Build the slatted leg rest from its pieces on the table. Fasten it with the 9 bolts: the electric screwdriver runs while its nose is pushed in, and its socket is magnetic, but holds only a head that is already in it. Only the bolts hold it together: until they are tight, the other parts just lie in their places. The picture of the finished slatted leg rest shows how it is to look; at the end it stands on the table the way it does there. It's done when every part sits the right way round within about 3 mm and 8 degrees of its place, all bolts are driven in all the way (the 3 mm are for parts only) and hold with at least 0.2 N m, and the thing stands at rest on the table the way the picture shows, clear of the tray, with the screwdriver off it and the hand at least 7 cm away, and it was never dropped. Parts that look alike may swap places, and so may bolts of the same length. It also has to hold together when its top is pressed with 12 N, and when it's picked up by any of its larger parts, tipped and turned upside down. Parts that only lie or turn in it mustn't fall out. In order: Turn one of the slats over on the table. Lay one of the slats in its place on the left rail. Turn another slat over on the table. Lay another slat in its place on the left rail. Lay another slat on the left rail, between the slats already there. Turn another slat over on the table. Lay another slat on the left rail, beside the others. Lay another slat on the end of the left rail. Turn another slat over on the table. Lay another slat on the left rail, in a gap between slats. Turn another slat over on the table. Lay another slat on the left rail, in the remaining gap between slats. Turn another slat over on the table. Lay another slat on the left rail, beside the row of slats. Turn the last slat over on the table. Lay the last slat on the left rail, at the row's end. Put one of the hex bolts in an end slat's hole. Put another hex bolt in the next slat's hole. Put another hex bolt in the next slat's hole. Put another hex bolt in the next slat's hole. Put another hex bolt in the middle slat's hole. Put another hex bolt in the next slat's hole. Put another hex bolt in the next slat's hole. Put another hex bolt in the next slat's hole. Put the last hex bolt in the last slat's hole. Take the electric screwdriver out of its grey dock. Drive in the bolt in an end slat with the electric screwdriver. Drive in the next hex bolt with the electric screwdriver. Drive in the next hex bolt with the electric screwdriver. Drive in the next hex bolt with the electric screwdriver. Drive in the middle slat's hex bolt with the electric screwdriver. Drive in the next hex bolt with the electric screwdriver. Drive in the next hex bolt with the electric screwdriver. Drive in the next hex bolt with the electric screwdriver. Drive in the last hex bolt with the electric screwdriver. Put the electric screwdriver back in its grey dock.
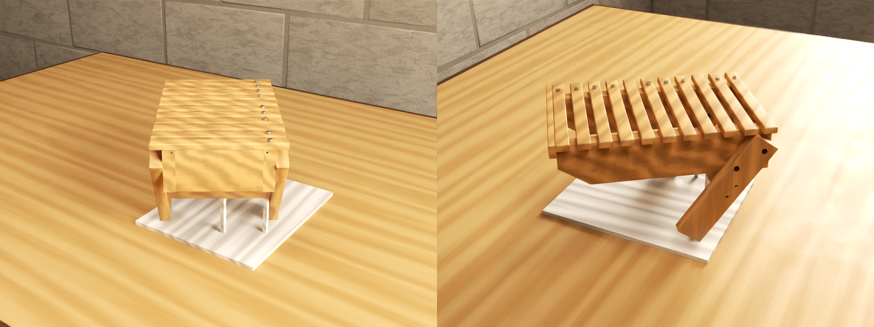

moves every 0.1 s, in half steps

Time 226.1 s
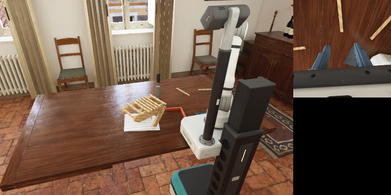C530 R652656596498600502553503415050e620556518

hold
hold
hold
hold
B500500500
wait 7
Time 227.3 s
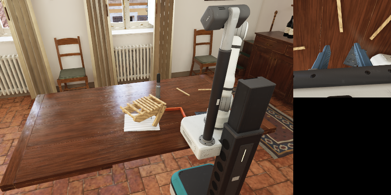C530 R652656596498600502553503415050e620556518

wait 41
R502504501499500502476
R505510503497500505500
R510524509493500510500
R517544514490500518500
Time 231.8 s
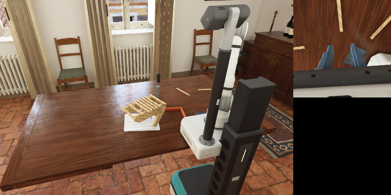C530 R653658597494600500553503415031e622557522

R524558518487500523500
R531568519484500528500
R533572520483500529500
R533574520481500531500
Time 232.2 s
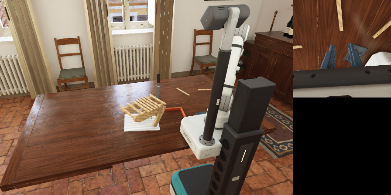C530 R659672601475596488552503415026e635564540

R533574520481500531500
R533574520481500531500
R533574522483500529500
R535570526483500529500
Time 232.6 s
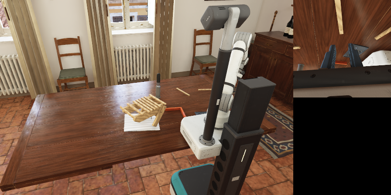C530 R666688605454586476552503414026e651581558

R537568527483500529500
R536570529481500531500
R533570527483500529500
R527566521486500524500
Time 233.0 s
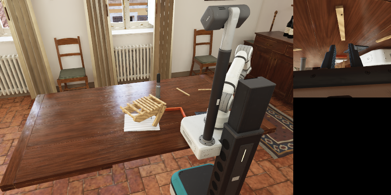C530 R673702611437569465551503414026e665606572

R520558513490500518500
R513552506493500510500
R509544501
R503532499
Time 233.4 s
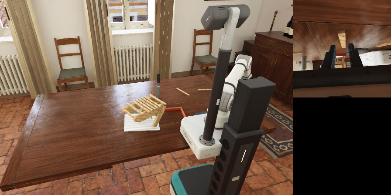C530 R676714613431561461551502414026e671622577

R501518498
hold
R500500500
hold
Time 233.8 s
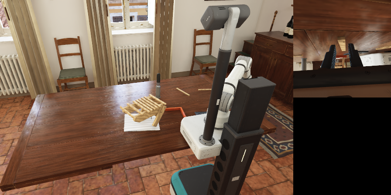C530 R676716613431562461551502414026e671624577

hold
hold
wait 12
R500506500
R498514499
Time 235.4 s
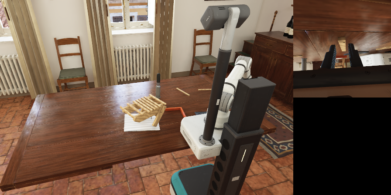C530 R676717613432562461551502414026e671624577

R498514499
R500510500
R500506500
R500504500
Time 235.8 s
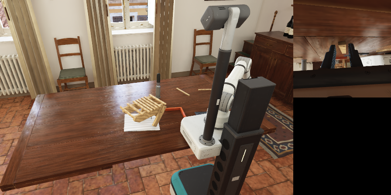C530 R676719613432562461551502414026e671626577

R500502500
hold
R501500498500500500486
hold
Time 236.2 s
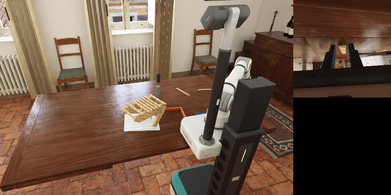C530 R676719613432562461551502414025e671626578

hold
hold
hold
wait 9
R500490500
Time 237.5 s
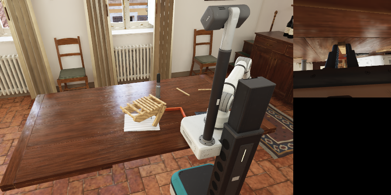C530 R676719613432562461551502414015e671626577

R499478502
R489468505506500492500
R476462508512500482500
R467454509518500473500
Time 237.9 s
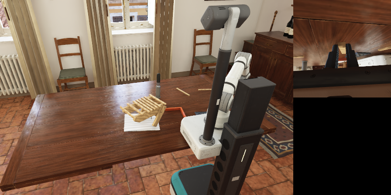C530 R673712614437570465551503414015e668616576

R464450510519500469500
R464448510520500467500
R464446510520500467500
R466448511519500469500
